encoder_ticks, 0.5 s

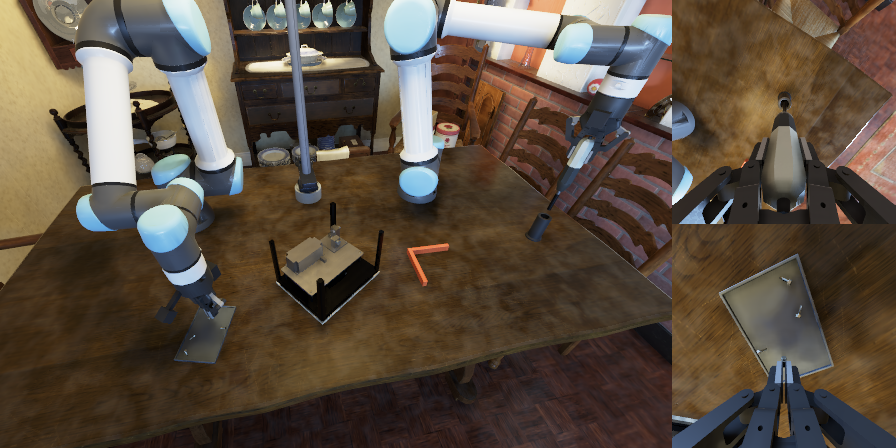R joints -3 8 127 134 89 -144, 492 -301 819, -4 2 -100, -63 -78 1, 2. L joints -60 -13 107 94 90 -120, 377 696 1067, 0 0 -100, 87 50 0, 32. Camera 957 -89 1446, -74 15 -66, 20 98 0
2016,2143,3498,3571,3058,413,2,1369,1904,3267,3123,3074,686,32

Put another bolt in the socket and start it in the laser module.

2004,2145,3450,3427,3017,587,0,1369,1903,3265,3121,3074,686,23
